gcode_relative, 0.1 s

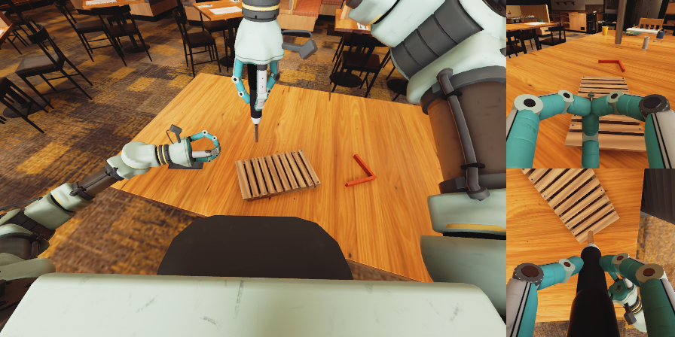R 464 2 369, 0 2 -100, -64 77 1, 23, tips 0 -18 146, 17 10 147, -19 10 147. L 474 118 192, 30 -95 -11, -81 -32 50, 0, tips 0 8 132, 7 -4 132, -7 -4 132. Base. Camera 100 4 596, 58 1 -81, 2 -100 0

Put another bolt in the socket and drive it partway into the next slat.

T1 G91 G1 X0.9 Y21.9 Z3.9 A0.1 B-0.4 C-2.0 S7.7
T2 G91 G1 X-0.5 Y-0.3 Z-0.1 A0.0 B0.0 C0.0 S0.5
T2 M100 (index) 0.0 0.0 -1.0
T2 M100 (middle) 1.0 1.0 -1.0
